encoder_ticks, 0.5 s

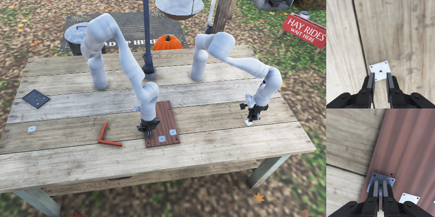R joints 24 46 -13 89 13 47 158, 506 -58 816, 0 0 -100, -33 94 0, 4. L joints 10 57 64 100 -58 63 -8, 487 541 816, -1 0 -100, -99 13 1, 18. Camera 1171 -114 1844, -61 12 -78, 15 99 3
2316,2572,1899,3056,2193,2585,3843,4,2165,2693,2780,3191,1392,2767,1952,18

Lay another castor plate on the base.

2316,2586,1900,3065,2198,2556,3840,0,2148,2723,2763,3192,1359,2749,1976,18
